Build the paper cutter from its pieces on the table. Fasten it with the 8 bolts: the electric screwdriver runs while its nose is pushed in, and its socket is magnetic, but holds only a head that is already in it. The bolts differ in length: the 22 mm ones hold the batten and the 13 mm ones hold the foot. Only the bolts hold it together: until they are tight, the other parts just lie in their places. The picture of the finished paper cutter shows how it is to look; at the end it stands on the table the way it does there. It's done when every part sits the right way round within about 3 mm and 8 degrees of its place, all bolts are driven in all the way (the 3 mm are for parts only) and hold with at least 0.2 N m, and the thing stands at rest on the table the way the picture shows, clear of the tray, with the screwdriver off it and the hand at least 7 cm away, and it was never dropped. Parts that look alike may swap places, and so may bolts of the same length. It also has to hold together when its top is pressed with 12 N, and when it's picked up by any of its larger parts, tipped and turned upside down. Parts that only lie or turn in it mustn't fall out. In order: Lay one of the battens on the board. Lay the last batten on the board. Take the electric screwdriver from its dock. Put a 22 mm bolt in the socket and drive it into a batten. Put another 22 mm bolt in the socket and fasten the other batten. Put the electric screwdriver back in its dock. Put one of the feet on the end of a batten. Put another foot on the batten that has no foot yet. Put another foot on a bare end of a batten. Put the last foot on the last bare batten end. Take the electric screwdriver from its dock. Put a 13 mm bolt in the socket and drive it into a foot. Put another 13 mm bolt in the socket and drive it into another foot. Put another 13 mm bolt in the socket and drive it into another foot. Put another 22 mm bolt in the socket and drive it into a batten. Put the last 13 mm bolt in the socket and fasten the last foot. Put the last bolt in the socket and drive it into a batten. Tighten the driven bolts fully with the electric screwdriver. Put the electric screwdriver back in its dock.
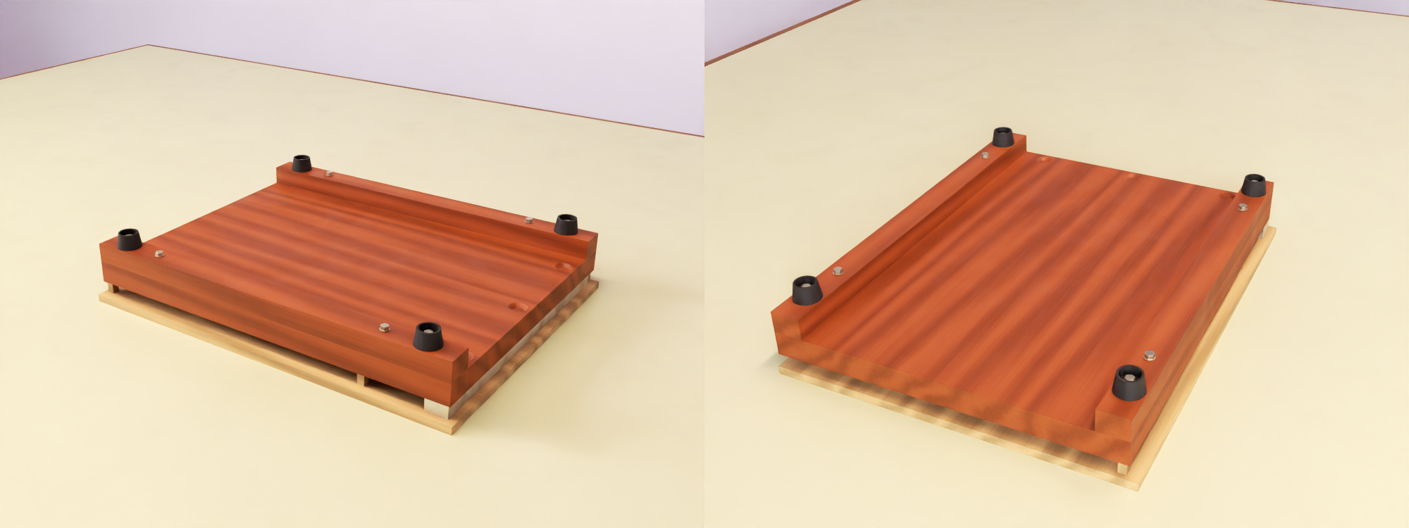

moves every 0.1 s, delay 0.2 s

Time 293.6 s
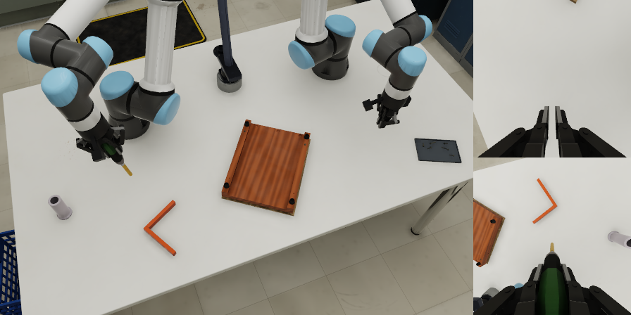C557 R408740410516599507405517475028 L617778465499600500474500596010

R546503514503503493500 L539504501500467500500
R546503513503503493500 L541505501500468499500
R546503513503504493500 L543506500500469499500
R545503512503504493500 L544509501500472499500
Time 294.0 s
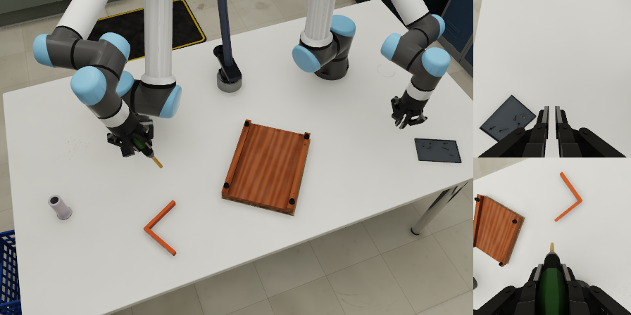C557 R428741416524597510405526480028 L634779466499600500429499571010

R544503513503503493500 L545512502500475499500
R543502513503503493500 L537517502500482499500
R544502512504504493500 L528522501500489499500
R544503511504504494500 L516520500500495499500
